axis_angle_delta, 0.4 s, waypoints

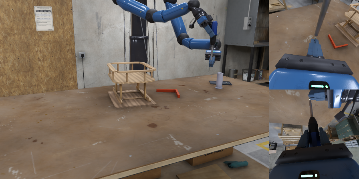R 723 239 360, 47 40 -79, -64 77 0, 36. L 711 248 180, 69 -54 -48, -61 -79 0, 2. Base. Camera 1982 -561 406, -94 23 -26, 24 97 0

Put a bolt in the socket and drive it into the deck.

right position: -0.1 0.0 0.1; rotation: -0.99 -0.17 0.00 0.4; gripper: 0.0
left position: 0.0 0.0 0.4; rotation: 0.91 0.37 0.20 0.4; gripper: 0.0
base: 0.0 0.0 0.1
